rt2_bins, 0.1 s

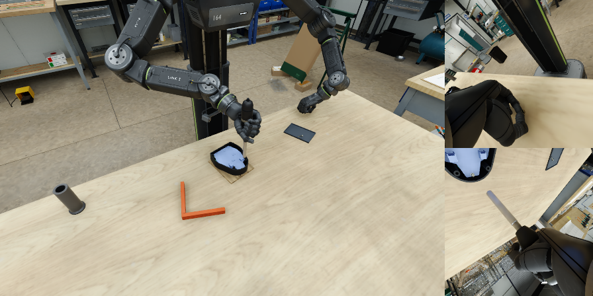R 593 -209 212, 94 -29 -16, 21 90 -39, 0, tips 32 54 86, 16 29 61, 4 28 61, -7 24 59, -19 27 57. L 373 268 -3, 0 0 -100, 54 84 0, 0, tips 15 -33 89, 16 -44 91, 5 -37 60, -8 -34 53, -18 -33 49. Base. Camera 947 -495 617, -63 34 -70, 49 87 -1

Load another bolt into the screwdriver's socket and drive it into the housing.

0 128 128 128 128 128 128 255 127 128 128 128 128 128 128 128 128 128 128 128 128 128 128 128 128 130 128 128 128 255 128 127 128 128 128 128 128 128 127 128 128 128 128 128 127 128 128 128
